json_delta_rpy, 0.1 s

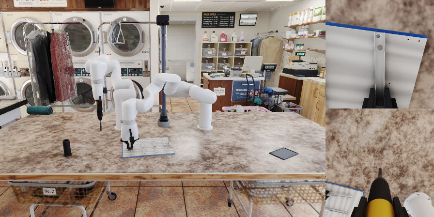R 300 -430 250, 0 1 -100, -91 -42 0, 35. L 462 -211 35, -1 0 -100, 29 -96 0, 11. Camera 1715 -6 627, -96 0 -27, 0 100 0

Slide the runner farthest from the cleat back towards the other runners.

{"right": {"grip": 0.00}, "left": {"grip": 0.00}}
